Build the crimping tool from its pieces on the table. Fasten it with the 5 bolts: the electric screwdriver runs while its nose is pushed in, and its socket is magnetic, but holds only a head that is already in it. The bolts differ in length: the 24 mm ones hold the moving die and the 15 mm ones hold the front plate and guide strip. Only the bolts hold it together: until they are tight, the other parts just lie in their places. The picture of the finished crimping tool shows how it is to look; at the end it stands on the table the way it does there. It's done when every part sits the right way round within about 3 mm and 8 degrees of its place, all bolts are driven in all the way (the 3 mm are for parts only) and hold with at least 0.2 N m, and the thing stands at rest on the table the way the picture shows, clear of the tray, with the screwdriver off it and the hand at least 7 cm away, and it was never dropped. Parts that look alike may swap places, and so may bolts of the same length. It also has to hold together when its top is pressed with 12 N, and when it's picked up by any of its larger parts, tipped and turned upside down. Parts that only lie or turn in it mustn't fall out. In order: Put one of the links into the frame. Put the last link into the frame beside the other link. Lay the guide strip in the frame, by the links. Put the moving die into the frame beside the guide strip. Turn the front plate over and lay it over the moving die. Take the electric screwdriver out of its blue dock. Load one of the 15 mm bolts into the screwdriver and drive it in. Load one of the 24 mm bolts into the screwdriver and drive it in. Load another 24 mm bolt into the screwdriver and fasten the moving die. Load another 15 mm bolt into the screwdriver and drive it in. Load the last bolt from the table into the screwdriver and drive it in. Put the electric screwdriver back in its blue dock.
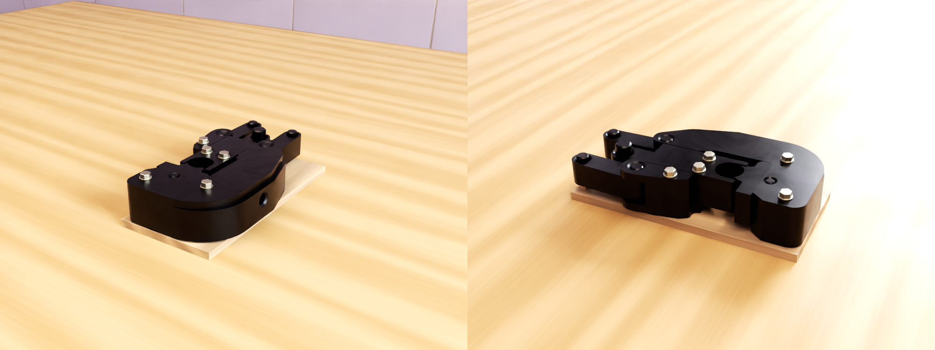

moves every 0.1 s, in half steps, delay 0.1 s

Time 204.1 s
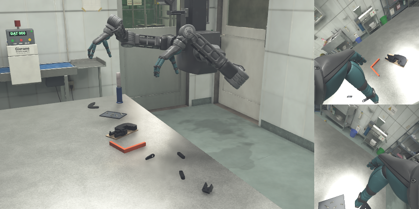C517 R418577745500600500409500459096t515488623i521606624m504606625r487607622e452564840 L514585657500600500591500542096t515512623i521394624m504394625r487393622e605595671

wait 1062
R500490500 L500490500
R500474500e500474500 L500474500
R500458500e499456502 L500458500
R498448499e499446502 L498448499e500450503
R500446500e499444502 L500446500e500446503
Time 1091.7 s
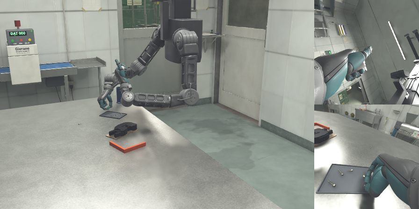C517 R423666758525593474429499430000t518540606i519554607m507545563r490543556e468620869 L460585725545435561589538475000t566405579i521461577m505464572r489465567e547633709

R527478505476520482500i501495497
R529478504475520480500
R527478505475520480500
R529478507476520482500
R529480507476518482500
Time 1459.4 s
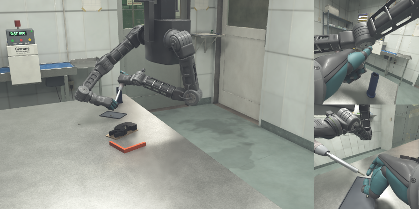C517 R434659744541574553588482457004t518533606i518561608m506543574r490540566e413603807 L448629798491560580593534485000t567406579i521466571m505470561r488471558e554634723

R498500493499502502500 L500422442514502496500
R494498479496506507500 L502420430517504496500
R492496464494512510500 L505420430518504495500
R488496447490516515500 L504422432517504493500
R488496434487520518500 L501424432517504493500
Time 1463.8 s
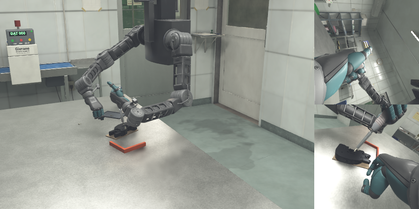C517 R422657686511599507556500417004t518533606i518561608m506543574r490540566e417592786 L454603670509445583600506493000t567406579i521466570m505470560r489471556e536630694

hold
hold
hold
hold
hold
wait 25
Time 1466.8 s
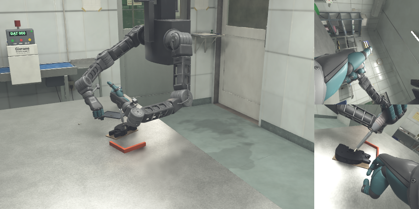C517 R422657686511599507556500417004t518533606i518561608m506543574r490540566e417592786 L454603670509445583600506493000t567406579i521466570m505470560r489471556e536630694

hold
hold
hold
hold
hold
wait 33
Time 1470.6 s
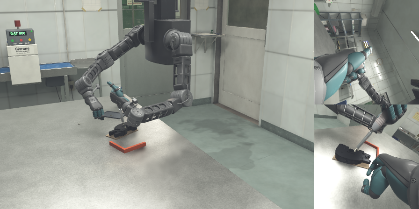C517 R422657686511599507556500417004t518533606i518561608m506543574r490540566e417592786 L454603670509445583600506493000t567406579i521466570m505470560r489471556e536630694

hold
hold
hold
hold
hold
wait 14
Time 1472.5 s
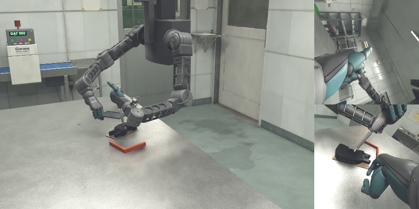C517 R422657686511599507556500417004t518533606i518561608m506543574r490540566e417592786 L454603670509445583600506493000t567406579i521466570m505470560r489471556e536630694

hold
hold
hold
hold
hold
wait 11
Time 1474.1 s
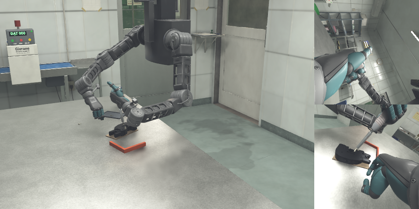C517 R422657686511599507556500417004t518533606i518561608m506543574r490540566e417592786 L454603670509445583600506493000t567406579i521466570m505470560r489471556e536630694

hold
hold
hold
hold
hold
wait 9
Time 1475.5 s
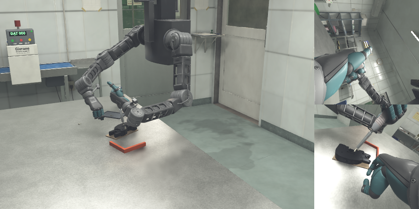C517 R422657686511599507556500417004t518533606i518561608m506543574r490540566e417592786 L454603670509445583600506493000t567406579i521466570m505470560r489471556e536630694

hold
hold
hold
hold
hold
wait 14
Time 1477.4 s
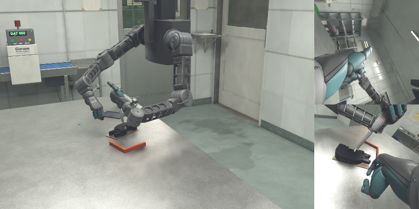C517 R422657686511599507556500417004t518533606i518561608m506543574r490540566e417592786 L454603670509445583600506493000t567406579i521466570m505470560r489471556e536630694

hold
hold
hold
hold
hold
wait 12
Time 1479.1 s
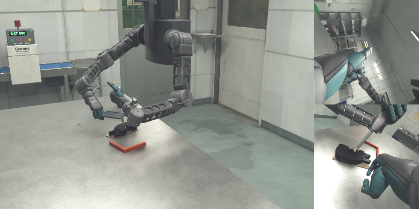C517 R422657686511599507556500417004t518533606i518561608m506543574r490540566e417592786 L454603670509445583600506493000t567406579i521466570m505470560r489471556e536630694

hold
hold
hold
hold
hold
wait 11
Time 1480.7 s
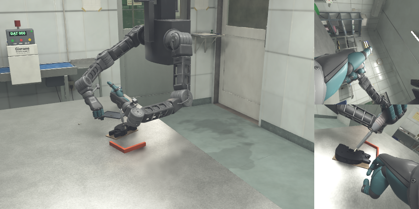C517 R422657686511599507556500417004t518533606i518561608m506543574r490540566e417592786 L454603670509445583600506493000t567406579i521466570m505470560r489471556e536630694

hold
hold
hold
hold
hold
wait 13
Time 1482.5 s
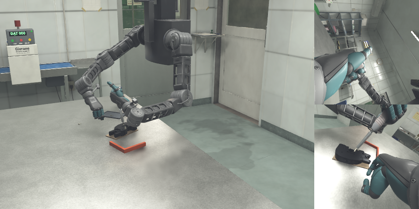C517 R422657686511599507556500417004t518533606i518561608m506543574r490540566e417592786 L454603670509445583600506493000t567406579i521466570m505470560r489471556e536630694

hold
hold
hold
hold
hold
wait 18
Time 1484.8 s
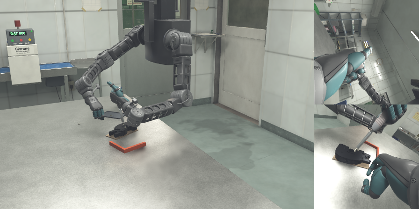C517 R422657686511599507556500417004t518533606i518561608m506543574r490540566e417592786 L454603670509445583600506493000t567406579i521466570m505470560r489471556e536630694

hold
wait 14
L500504500
L500510500499500502500
L500510500
L500506500
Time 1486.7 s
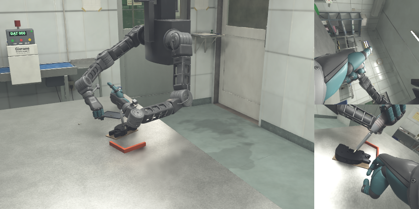C517 R422657686511599507556500417004t518533606i518561608m506543574r490540566e417592786 L454604670510445583600506493000t567406579i521466570m505470560r489471556e535630694

L500504500
hold
L498500499
L500500497
hold
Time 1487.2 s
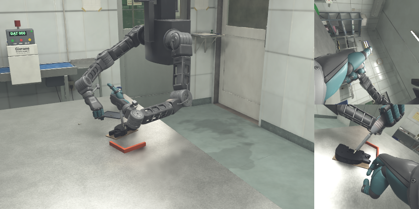C517 R422657686511599507556500417004t518533606i518561608m506543574r490540566e417592786 L454605670510445583600506493000t567406579i521466570m505470560r489471556e535630694

L501500498
L500500500497500500500
L500500503
L501498511492500501500
L503496521487500502500
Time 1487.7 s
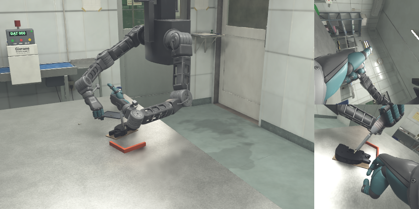C517 R422657686511599507556500417004t518533606i518561608m506543574r490540566e417592786 L454605671510447584600506493000t567406579i521466570m505470560r489471556e535630694

L505496531482500503500
L505498539479500503500
L507498543476500503500
L509502545476498503500
L509504542478500504500
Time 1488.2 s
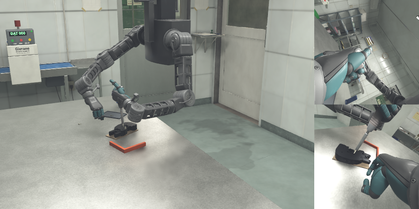C517 R422657686511599507556500417004t518533606i518561608m506543574r490540566e417592786 L456606681511463592599508492000t567406579i521466570m505470560r489471556e539631696

L508502539479500503500
L504500532482500503500
L500502524487500502500
L499502513492500501500
L500500506
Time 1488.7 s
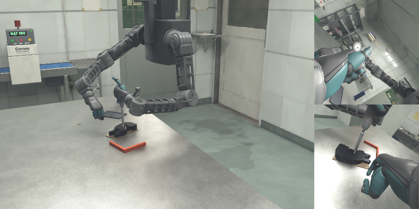C517 R422657686511599507556500417004t518533606i518561608m506543574r490540566e417592786 L457607690511477597599509490000t567406579i521466570m505470560r489471556e543631698

hold
hold
hold
hold
hold
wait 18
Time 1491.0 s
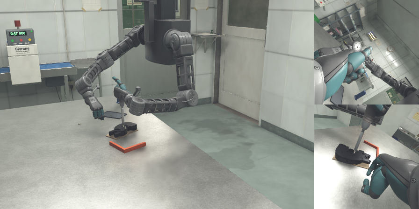C517 R422657686511599507556500417004t518533606i518561608m506543574r490540566e417592786 L457607690511478597599509490000t567406579i521466570m505470560r489471556e544631698

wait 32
L500500500
L500504500
L500508500
L500508500
L500508500
L499508502
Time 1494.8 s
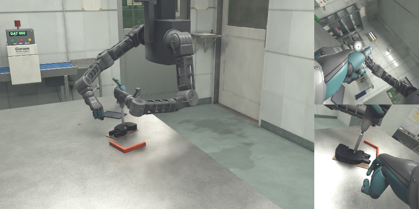C517 R422657686511599507556500417004t518533606i518561608m506543574r490540566e417592786 L457609690511478597599509490000t567406579i521466570m505470560r489471556e544632699

L500508503
L500510503
L500510503
L502508504
L502510504
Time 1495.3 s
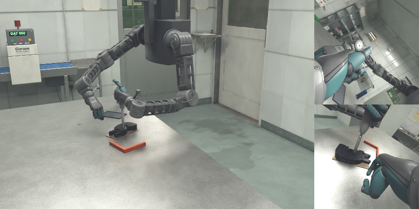C517 R422657686511599507556500417004t518533606i518561608m506543574r490540566e417592786 L457611691511479597599509490000t567406579i521466570m505470560r489471556e544632699

L502510504
hold
L500506503
hold
L500508500
